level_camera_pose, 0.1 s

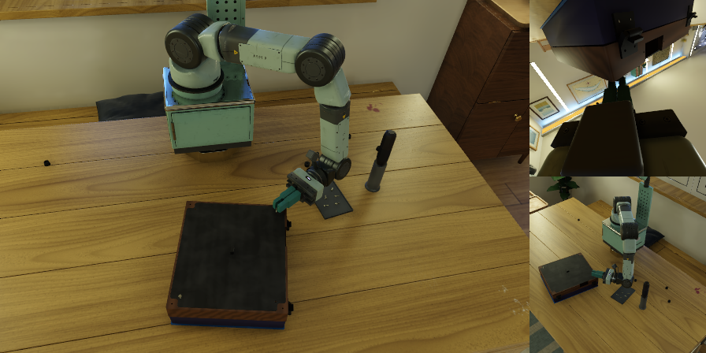R 79 856 700, -73 2 -68, 68 0 -73, 6. Camera 973, 3 73 68, 100 -5 0
R520714425427502432568500427006

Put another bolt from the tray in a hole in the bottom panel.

R520715425427503432568501427000
